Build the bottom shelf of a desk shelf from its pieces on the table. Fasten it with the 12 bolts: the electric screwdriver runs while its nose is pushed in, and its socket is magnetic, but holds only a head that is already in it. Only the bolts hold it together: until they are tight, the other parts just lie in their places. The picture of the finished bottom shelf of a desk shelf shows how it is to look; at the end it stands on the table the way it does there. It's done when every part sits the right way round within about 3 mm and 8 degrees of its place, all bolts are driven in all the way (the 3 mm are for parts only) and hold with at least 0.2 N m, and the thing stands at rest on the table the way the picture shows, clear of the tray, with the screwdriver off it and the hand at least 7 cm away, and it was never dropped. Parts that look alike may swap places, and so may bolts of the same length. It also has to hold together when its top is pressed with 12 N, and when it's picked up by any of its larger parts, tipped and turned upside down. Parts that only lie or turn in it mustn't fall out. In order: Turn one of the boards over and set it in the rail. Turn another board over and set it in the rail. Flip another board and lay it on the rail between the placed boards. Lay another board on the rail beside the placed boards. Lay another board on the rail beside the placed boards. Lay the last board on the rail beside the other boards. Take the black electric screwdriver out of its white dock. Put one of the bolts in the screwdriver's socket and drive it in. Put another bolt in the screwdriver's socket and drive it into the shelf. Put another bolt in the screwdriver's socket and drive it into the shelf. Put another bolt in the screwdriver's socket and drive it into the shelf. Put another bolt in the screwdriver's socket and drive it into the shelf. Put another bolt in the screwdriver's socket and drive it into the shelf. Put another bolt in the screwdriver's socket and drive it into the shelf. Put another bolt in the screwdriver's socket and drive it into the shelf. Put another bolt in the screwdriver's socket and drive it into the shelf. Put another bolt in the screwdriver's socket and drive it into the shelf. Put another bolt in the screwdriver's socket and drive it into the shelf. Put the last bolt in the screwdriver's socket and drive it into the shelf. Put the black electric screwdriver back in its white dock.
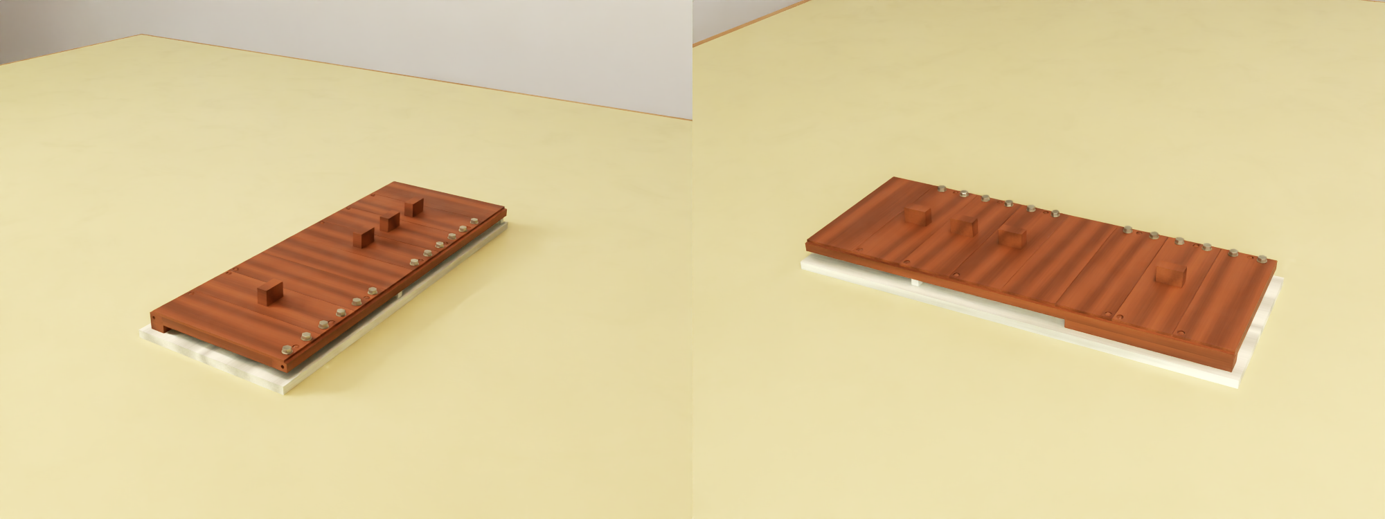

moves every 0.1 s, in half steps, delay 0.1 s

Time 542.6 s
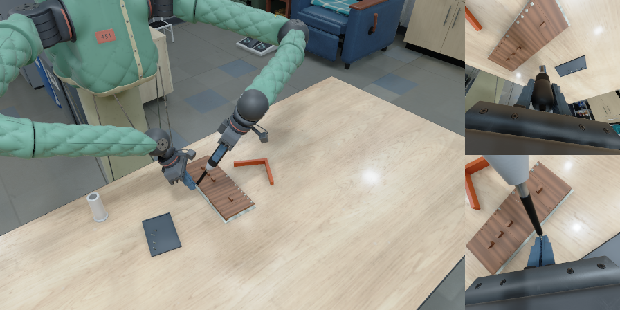C541 R464721460544590499497500400002e340614409 L486686459450586501470484406032e553636578

L495502503
L496502501
L496500501498504500500
L495500503478536501500e494510489
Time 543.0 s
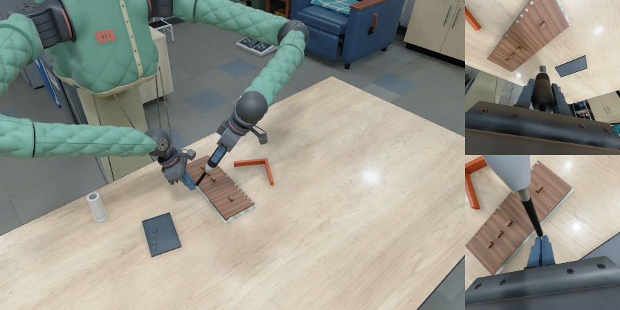C541 R464721460544590499497500400002e340614409 L485687459450586501469484406032e553636578

L495500503455574501500
L495498503445594502500
L495500503443598501500
L495500503445596502500
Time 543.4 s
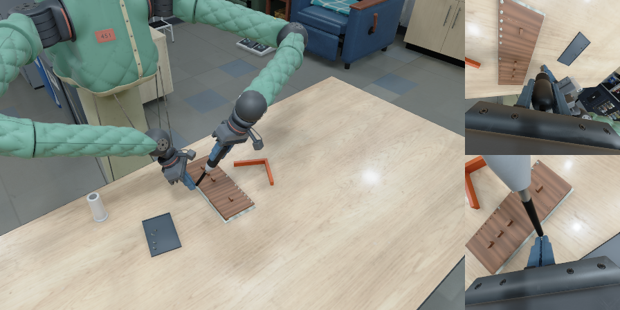C541 R464721460544590499497500400002e341613409 L485687459450586501433462437032e553639579

L495500503445596502500
L497500504445594502500
L498500502445596502500
L498500502445594502500
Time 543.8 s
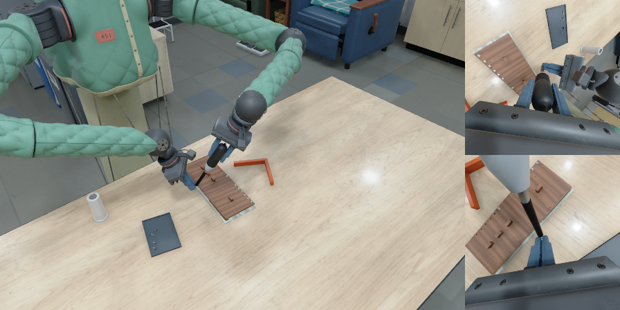C541 R464721460544590499497500400002e341613409 L484687459449586501416450524032e552644579

L498498502445592502500e493520493
L497498504457568502500
L499496504480530501500
L500496502
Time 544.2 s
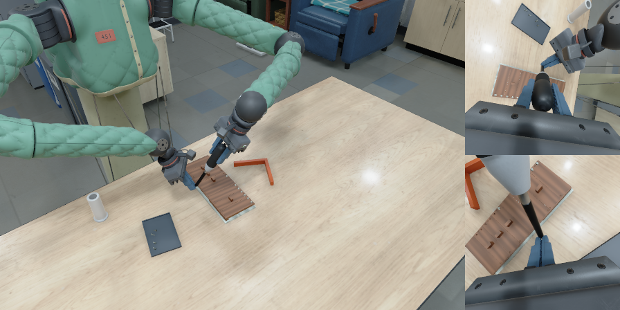C541 R464721460544590499497500400001e340614409 L484687460449586501445466576032e551648580

L498496500500500500500
hold
hold
hold
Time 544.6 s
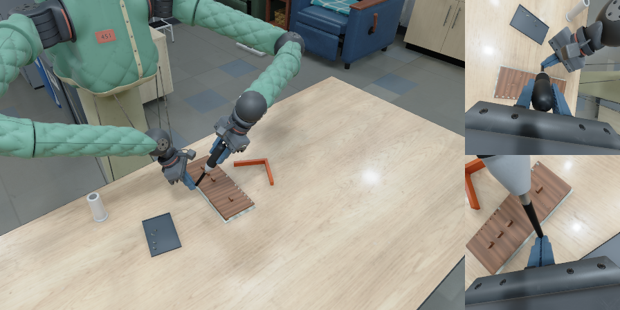C541 R464721460544590499497500400001e340614409 L484687459449586501448467579032e551648579

hold
hold
hold
hold
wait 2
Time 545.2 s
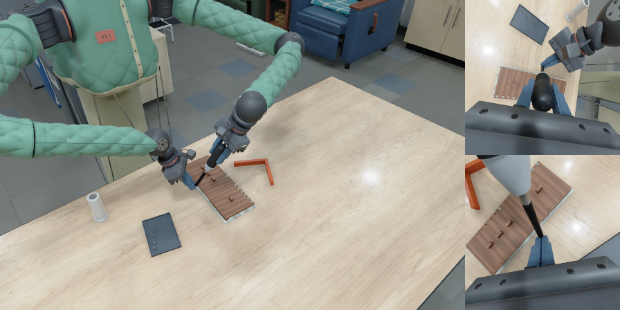C541 R464721460544590499497500400001e340614409 L484687459449586501448467579032e551648580

L500496502
hold
hold
hold
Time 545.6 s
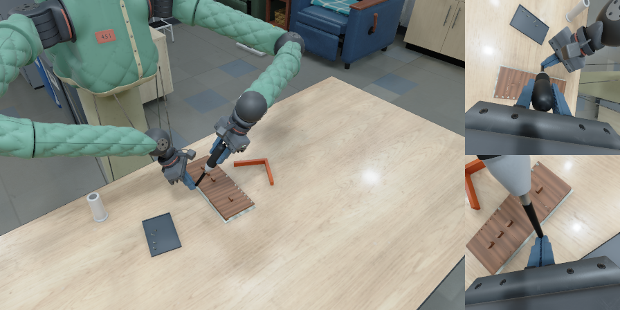C541 R464721460544590499497500400001e340614409 L484687460449586501448467579032e551648580

hold
hold
hold
hold
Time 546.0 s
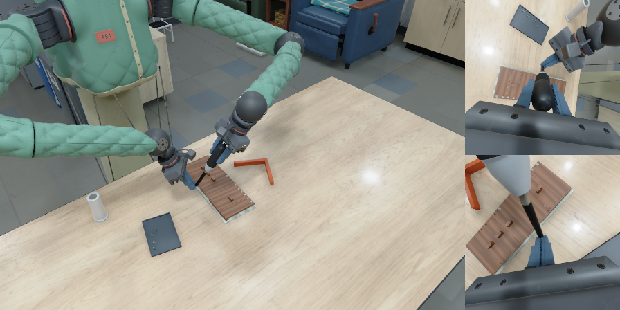C541 R464721460544590499497500400001e340614409 L484687460449586501448467579032e551648580

hold
hold
hold
hold
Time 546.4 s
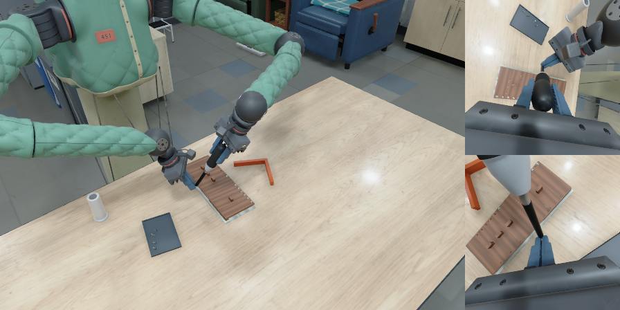C541 R464721460544590499497500400002e340614409 L484687460449586501448467579032e551648580

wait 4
R498500502500500500514
R498500502500500500507
hold
hold
R500496502
hold
R500498502500500500503
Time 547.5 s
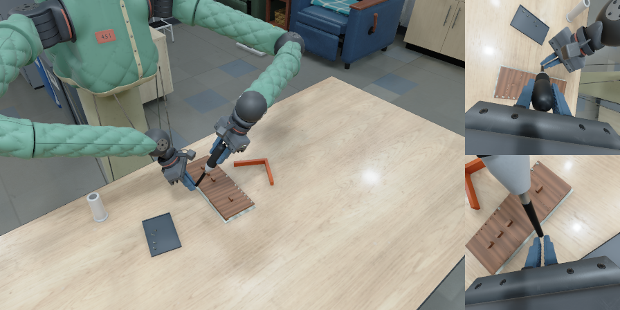C541 R464721460544590499497501400007e340614409 L484687459449586501447468579032e551648580

R491506495 L507488507
R482516485 L516478513502498498500
R471516465500504500500e474506498 L518472527507484491500
R466512442500508498500 L512476542517468482500e513470518
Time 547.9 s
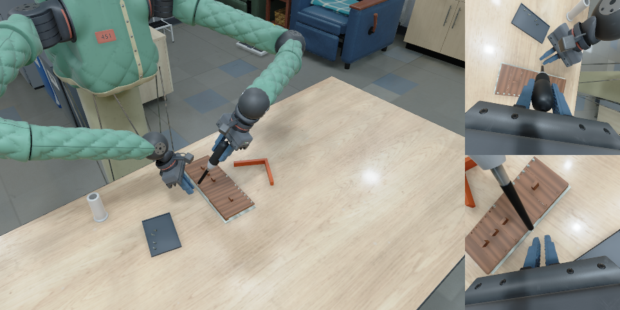C541 R462723458544590499497501400010e338615409 L486685461449586501447468578032e551647581

R461506423498514498500 L507484550522456477500
R459498409499518496500 L503484549520450473500
R456506406499520496500e439508503 L498500550518450472500
R458500405499520496500 L499496546516450474500
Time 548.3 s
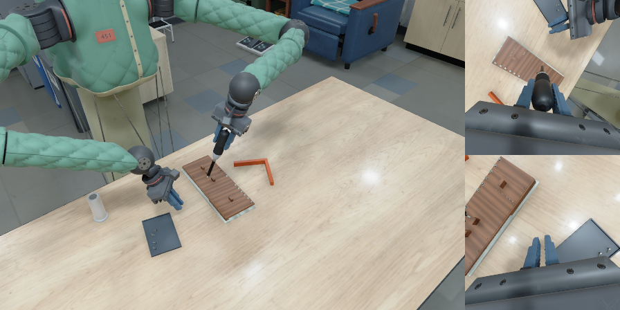C541 R454725442545589495487500401010e325615409 L488683470464593500421470553032e555639587

R459500409499518496500e451500505 L499500548514446474500
R460502415499518496500 L496504550510446473500
R465500424499516496500 L496508550508448475500
R472502433499514496500e479502503 L497510548506448475500
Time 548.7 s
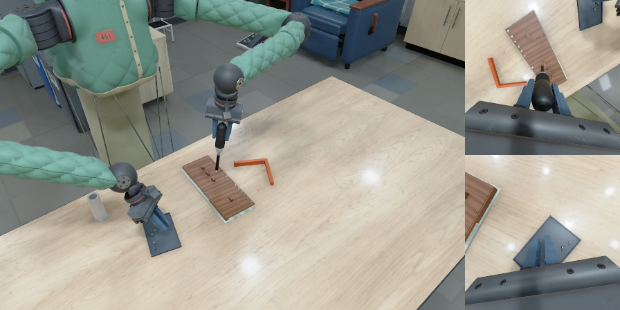C541 R444726420547587487472501404010e311615410 L488684481487599499401487510032e557634591

R478512448498510498500 L500520542503460480500e501502506
R484518459e502508500 L505528533502478490500
R489518476 L505526521501490496500
R493528493 L500530512
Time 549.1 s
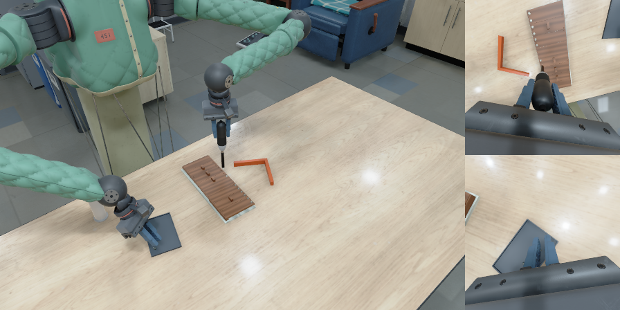C541 R440728410548586484467501406010e306615411 L488688488499600499401499487032e558633594

R500514500 L500514502
L500502502
hold
hold
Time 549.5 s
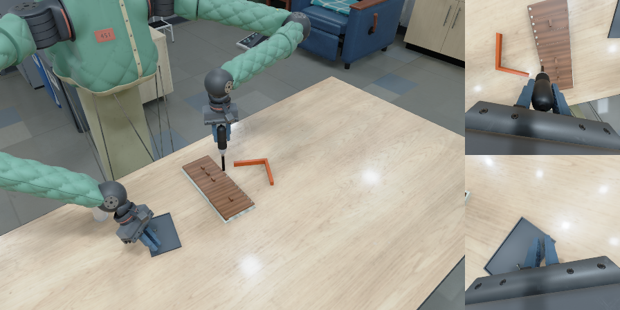C541 R439732408548586484467501406010e306618411 L488693489500600500401499485032e558635595

hold
hold
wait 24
R500498502
R499502504
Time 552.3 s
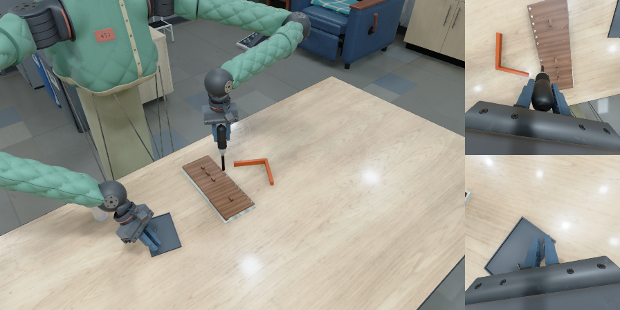C541 R439732408548586483467500406010e305618411 L488693489500600500401499485032e558635595

R499504504
R500504502
R500502502
R500502502
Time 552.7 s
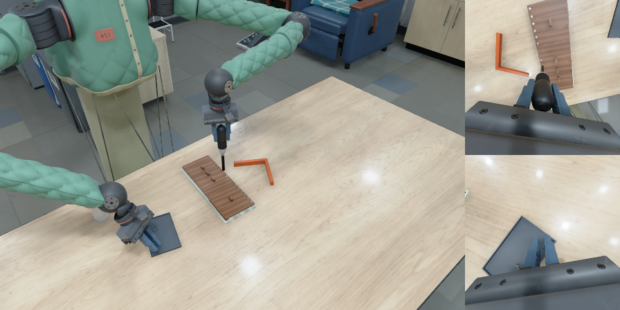C541 R439733408548586484467500406010e306618411 L488693489500600500401499485032e558635595

R500502502
R500502502
R499502504
R499502504
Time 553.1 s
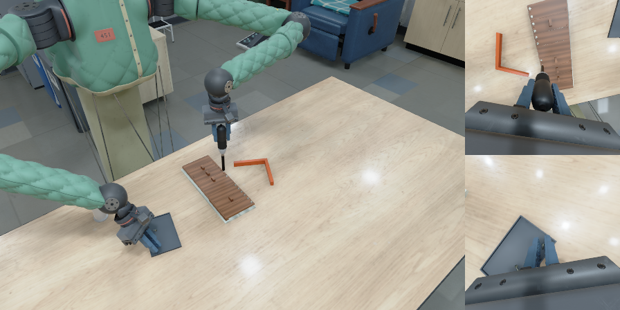C541 R439734408548586484467500406010e306619411 L488693489500600500401499485032e558635595

R499502504
hold
hold
R500498502500500500490
hold
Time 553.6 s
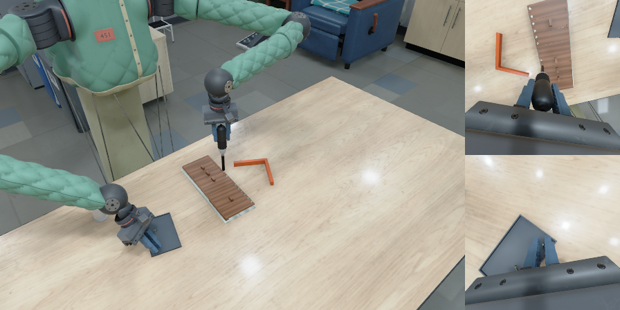C541 R439735408548586483467500406010e306620411 L488693489500600500401499485032e558635595

hold
hold
L500496502
L500498500
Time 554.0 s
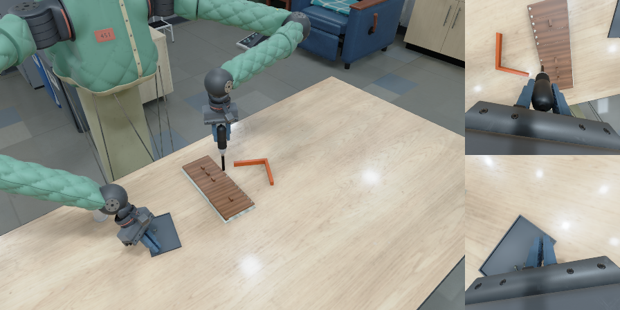C541 R439735408548586484467500406006e306620411 L488693489500600500401499485032e558635595

L500500500
L500502500
L500502502
L500502502
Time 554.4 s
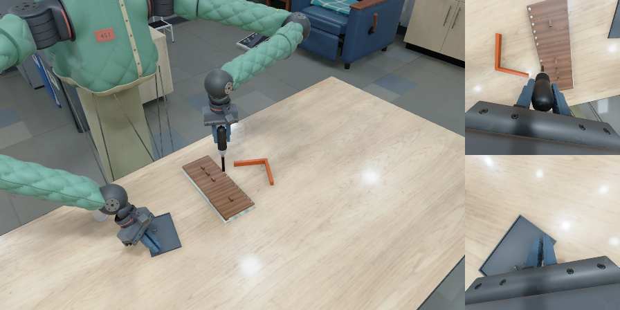C541 R439735408548586484467500406006e306620411 L488694489499600500401499485032e557635595

L500502502
hold
hold
hold
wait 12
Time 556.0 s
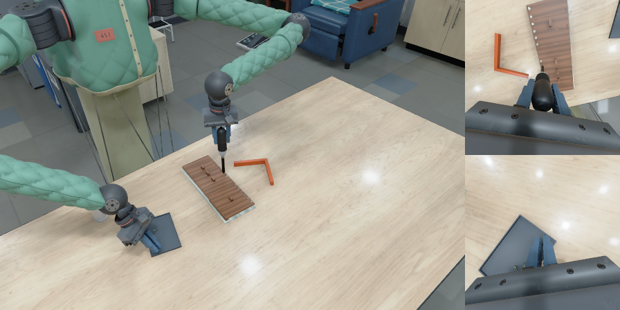C541 R439735408548586484467500406006e306620411 L488695488500600500401499485032e557636595

L501498504
L501502504
hold
hold
hold
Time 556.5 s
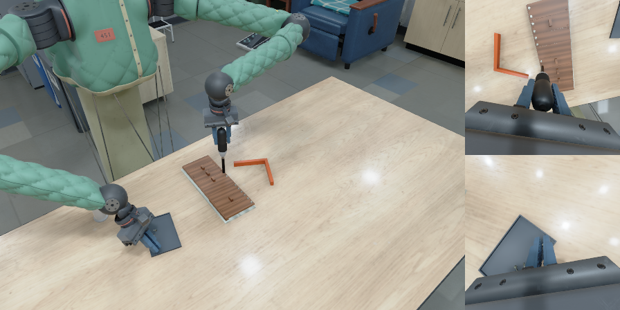C541 R439735408548586484467500406006e306620411 L488695489499600499401499485032e557636595

hold
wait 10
R501488504500494500500
R505474509500484502500 L502500502
R512468514499470504500e523476493 L502502502
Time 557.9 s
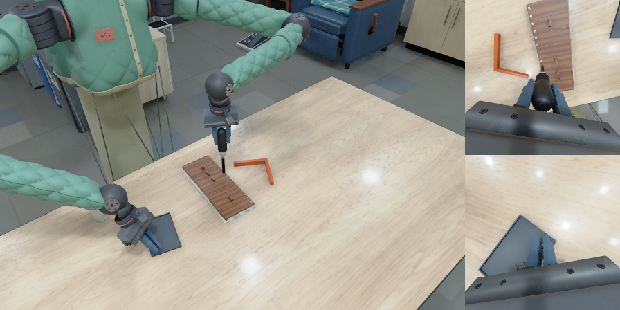C541 R439735409548586484468501405006e306619411 L488695489499600499401499485032e557636595

R519476521501454506500 L499506504e499510494
R520490525501446506500e552468492 L499506504
R525488524502444502500 L502504502e497502495
R518500527502446498500e525528498 L500510502
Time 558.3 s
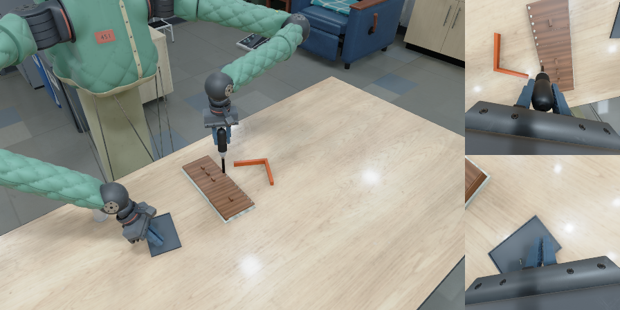C541 R442730411548588497493500400006e311611410 L488696489500600499401499485032e557636595

R520502527501444494500e510556500 L500508502
R518502525501448492500
R511514520501466496500
R507510509500484498500
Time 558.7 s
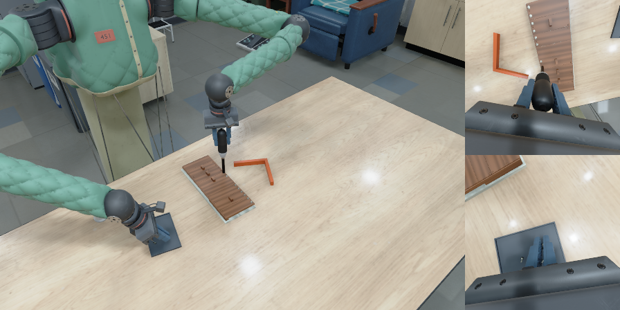C541 R447732417546587519537501407006e313618410 L488696489499600500401499485032e557638595

R503512507
R499506504
R500502502 L499504504
R500502502500500500514 L499506504
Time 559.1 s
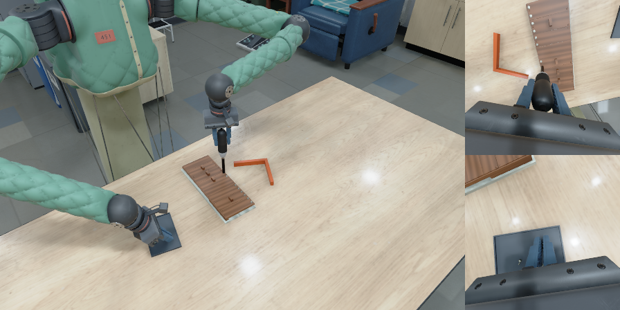C541 R448734418545586523543501410006e314621410 L488696489499600500401499485032e557638595

R500500502500500500505
hold
hold
hold
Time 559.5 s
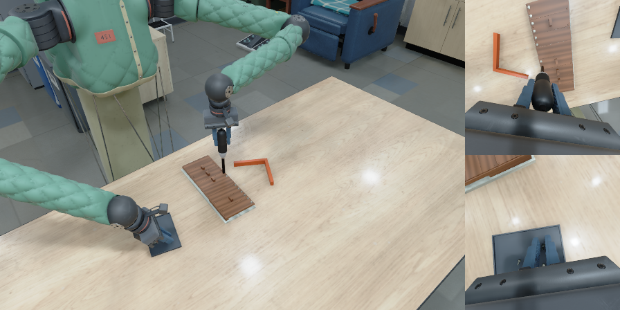C541 R448735418545586523543501410011e315622410 L488697489499600500401499485032e557638595

hold
R499496504
R499488504
R500478502498500502500
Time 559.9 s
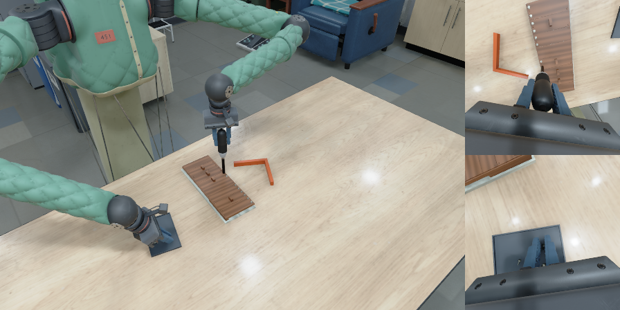C541 R448735418545586523543501410011e314622410 L488697489499600500401499485032e557638595

R496472501497504510500 L500506502
R490474500495510521503
R488482498488516537500
R486492498484522550500 L501504504
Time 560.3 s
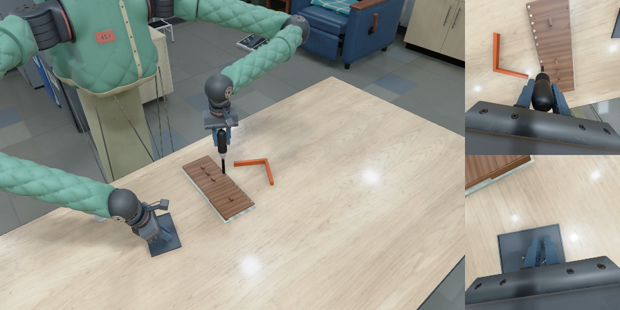C541 R447730418539590519540502408011e316616409 L488697488500600500401500485032e557638595

R486500496479526556495e606470496
R486506496478524551500
R488512498485516532500
R492514501 L500506502
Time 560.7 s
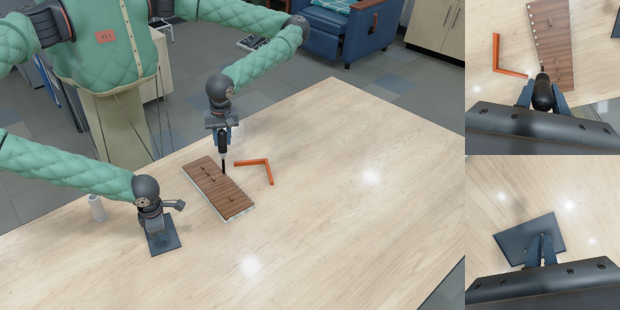C541 R444731417506600503523502403008e334607409 L488697489499600499401499485032e557638595

R492510501
R496502501500500502500 L498504502
hold
hold
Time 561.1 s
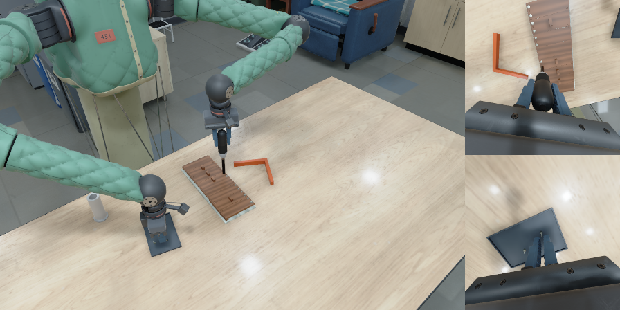C541 R443733417501600500520500402008e337607409 L488697489499600500401499485032e557638595

hold
hold
hold
hold
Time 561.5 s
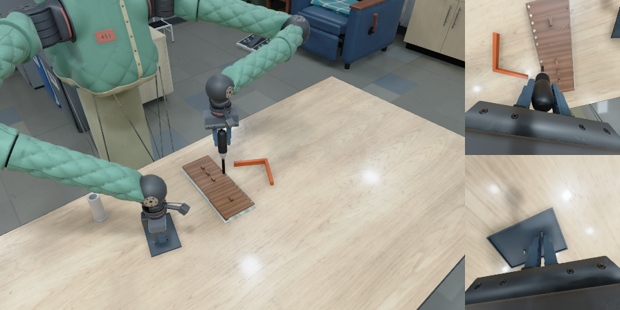C541 R443733417500600500520500402008e338607409 L488697489499600499401499485032e557638595

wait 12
R500498502500502500500
R498500502500510500500
R497502504498514500500
R497504504498510500500
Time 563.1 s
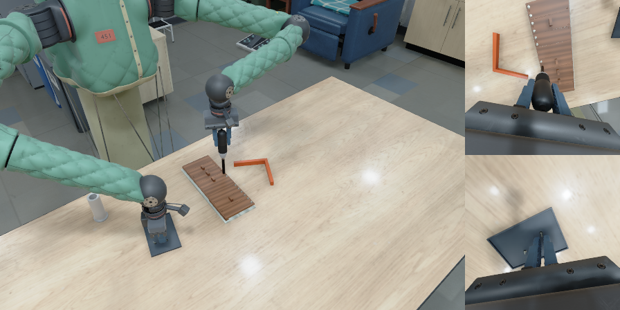C541 R443734417500600500516500401008e338607409 L488697489499600500401499485032e557638595

R500504502
R500504500
R500504502
R500502502
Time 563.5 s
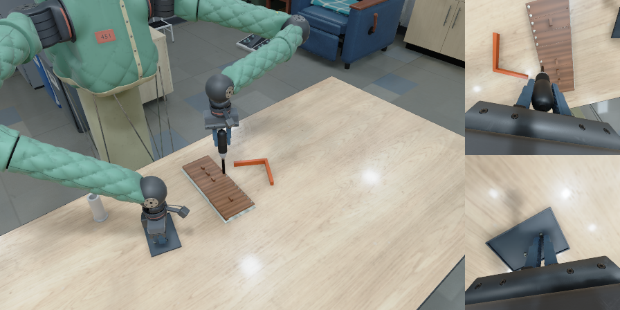C541 R443735417500600500513500401008e338608409 L488697489499600500401499485032e557638595

R500502502
R500502502
R498502502
R498500502
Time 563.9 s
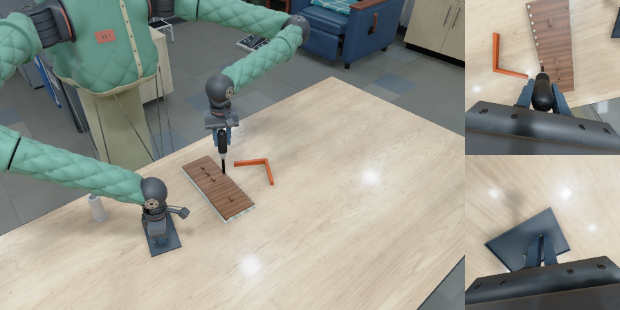C541 R443736417500600500513500401008e338609409 L488697489499600500401499485032e557638595

R500500502500500500493
R500498502
hold
hold
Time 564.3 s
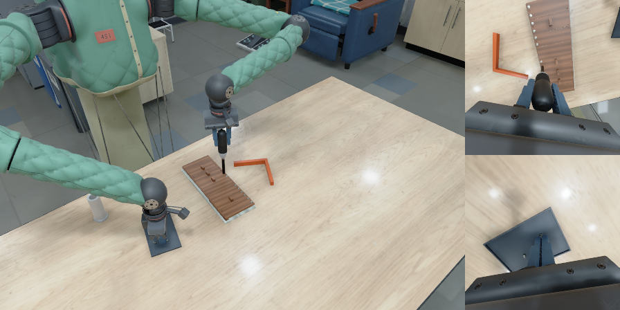C541 R442736417500600500513500401002e338609409 L488697489499600500401499485032e557638595

hold
hold
hold
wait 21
R499490504 L499502504
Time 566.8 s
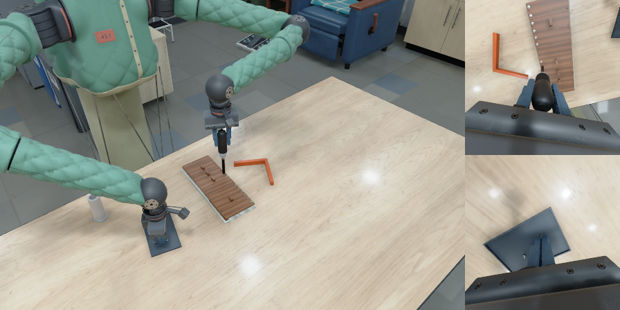C541 R443736417500600500513500401002e338609409 L488697489499600500401499485032e557638595

R501472506500500498500 L499496504
R509458520503498492500 L502492498504500501500
R519454545507496479500 L510494487511500506500
R530460569511492465500 L518498476519500511500
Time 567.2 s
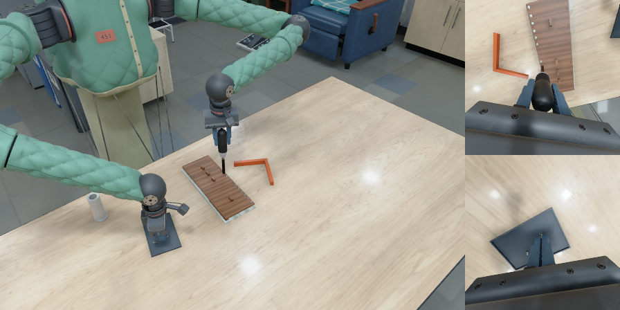C541 R443732418503600501513500401002e336607409 L489696488499600500401499485032e557638595

R538470585514488451500 L523500469522500514500
R542478595517488444500e449546502 L524502465524500516500
R541484599517488442500 L522504465524500516500
R540484593512488445500 L521504469522500516500
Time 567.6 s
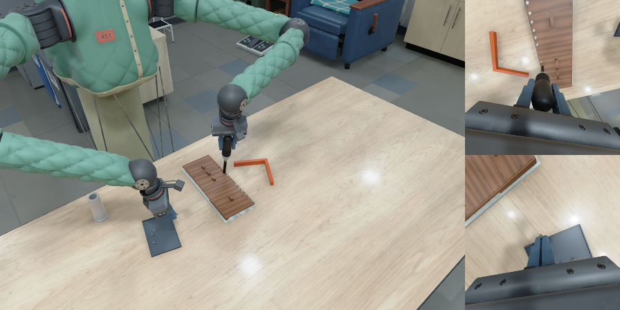C541 R450726433529595509520503402002e324612409 L492697483489598516402491484032e555638586

R537490587512490451500 L520510475522498516500
R535486576511492457500e485564506 L520508477520498515500
R528488565507494465500 L515508480518500513500
R522490554504496476500 L512502486515500510500e484508457
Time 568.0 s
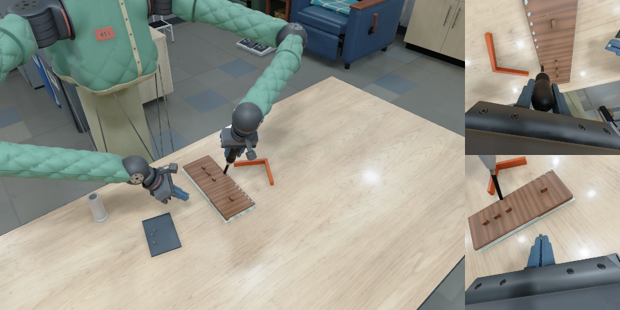C541 R460723453563575522530503405002e317625410 L497700476476591535404482481032e552640577

R518490543502498486500 L505490491e492488471
R509494532501500494500 L502482498e499478482
R505496519 L502476500e498474484
L502478500e498478484
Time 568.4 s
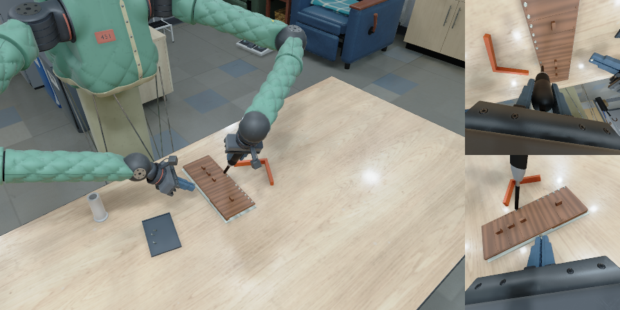C541 R463722461570567524532501405002e314635412 L499700473472587540404478480032e551638572

hold
hold
hold
hold
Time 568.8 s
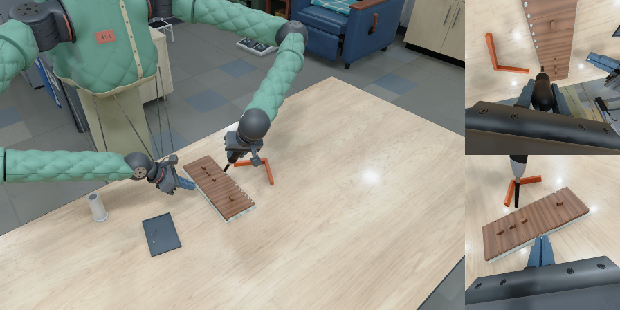C541 R464721462571566524532501405002e315636412 L499697473472587540404479480032e551634572

hold
hold
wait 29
L500490502
L500474500498492500500
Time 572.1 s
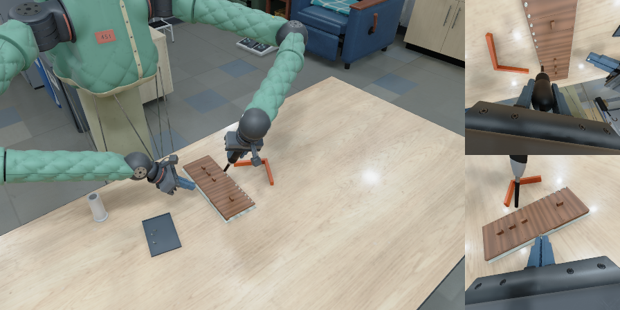C541 R464721462571566524532501405002e315636412 L499697473472587540404479480032e551634572

L496456499496480497500
R499496504 L490448498491462495500
L484450500489446492500
L480456501488438496500
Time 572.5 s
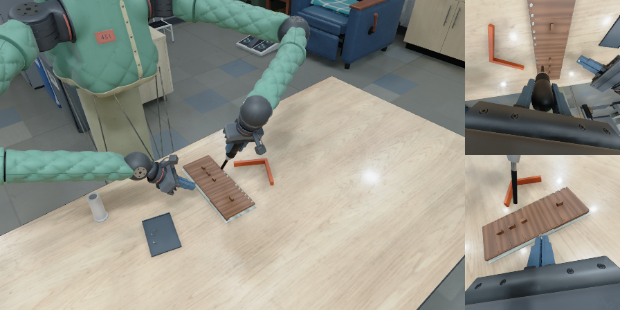C541 R464721462571566524532501405002e315636412 L498689472468590530410480462032e553632576

L476464498488436500500
L474472498490436502500
L472476498491434507500e510504542
Re517490496 L470486497492438511500
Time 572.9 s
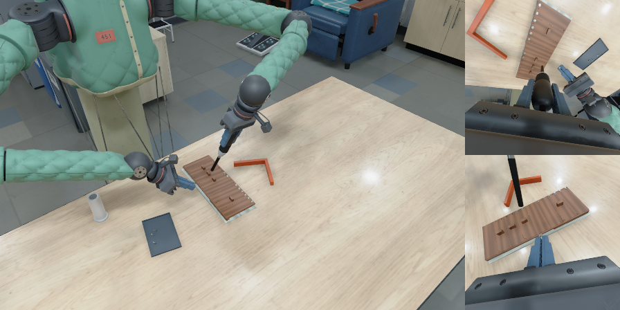C541 R464721462571567524532501405002e314635412 L493682471460591505437476426032e557631587

L468494495494442513500
L467504493496458512500
L469514489497474508500
L475520490497488504500
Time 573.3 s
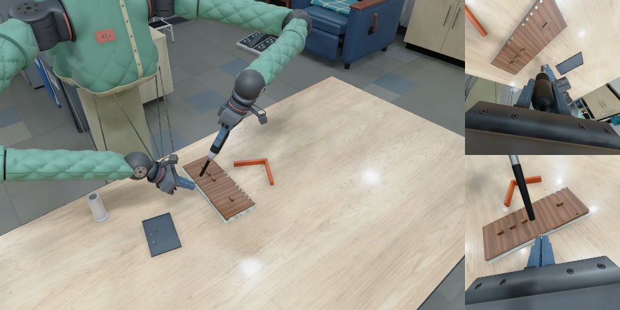C541 R464721462571567524532501405002e315635412 L486682470454588485470469410032e558632595

L483518495
L492508501
hold
hold
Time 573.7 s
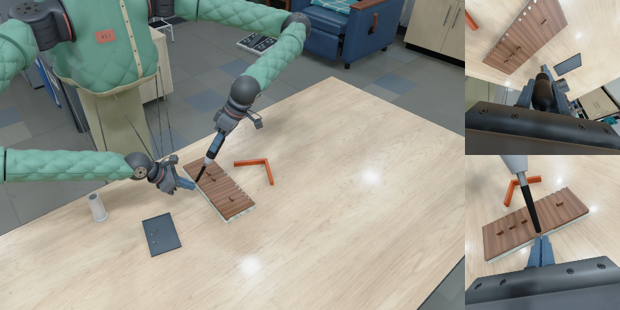C541 R464721462571567524532501405002e315635412 L484686469454587483473468409032e558635594

L500496502
L500496502500500502500
hold
hold
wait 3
